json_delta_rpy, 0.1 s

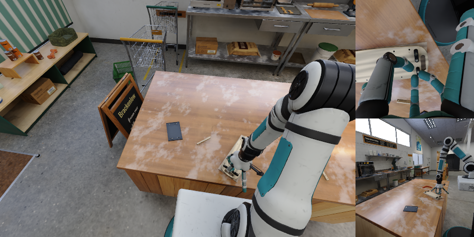R 378 -68 61, 0 0 -100, 4 100 0, 17, tips 0 -16 132, 113 -37 129, 10 13 133, -10 13 133, -112 -36 130. Base. Camera 17 197 900, 61 9 -78, 15 -99 0

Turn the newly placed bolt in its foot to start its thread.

{"arm": {"position": {"x": 0.6, "y": -0.2, "z": -0.2}, "rotation": {"roll": 0.0, "pitch": 0.0, "yaw": 1.5}}}
